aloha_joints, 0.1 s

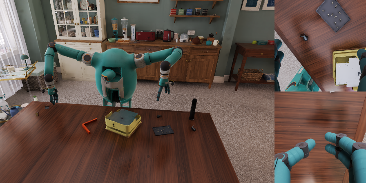R joints 41 113 -75 119 -86 46 11, 241 -511 88, -1 0 -100, -100 -10 1, 16, tips 0 -17 146, 12 16 146, -12 16 147. L joints 77 109 -69 117 -74 83 -4, 332 441 271, 0 0 -100, 87 -50 0, 126, tips 0 75 145, 12 -74 147, -12 -74 147. Torso joints 487. Base. Camera 1554 379 922, -88 -10 -46, -11 99 1
[1.345, 1.905, -1.212, 2.035, -1.285, 1.451, -0.069, 1.00, 0.000, 0.075, 0.145, 0.012, -0.074, 0.147, -0.012, -0.074, 0.147, 0.724, 1.977, -1.313, 2.068, -1.493, 0.803, 0.198, 0.13, 0.000, -0.017, 0.146, 0.012, 0.016, 0.146, -0.012, 0.016, 0.147, 0.487, 0.000, 0.000, 0.000]

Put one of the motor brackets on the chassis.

[1.345, 1.905, -1.212, 2.035, -1.285, 1.452, -0.069, 1.00, 0.000, 0.075, 0.145, 0.012, -0.074, 0.147, -0.012, -0.074, 0.147, 0.678, 2.007, -1.361, 1.971, -1.391, 0.723, -0.035, 0.13, 0.000, -0.018, 0.146, 0.012, 0.016, 0.146, -0.012, 0.016, 0.147, 0.487, 0.000, 0.000, 0.000]
